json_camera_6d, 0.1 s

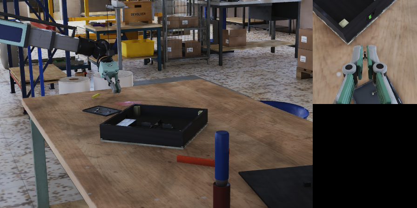R -165 -63 2155, 34 77 -54, -91 12 -40, 6. Base. Camera 583, -2 -97 -25
{"arm": {"position": [-0.165, -0.063, 2.155], "rotation": [0.244, -0.626, -0.741, -0.909, 0.120, -0.400], "gripper": 0.006}, "base": [0.000, 0.000, 0.000]}

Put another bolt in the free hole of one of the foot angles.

{"arm": {"position": [-0.156, -0.066, 2.134], "rotation": [0.138, -0.544, -0.828, -0.976, 0.069, -0.209], "gripper": 0.000}, "base": [0.000, 0.000, 0.000]}
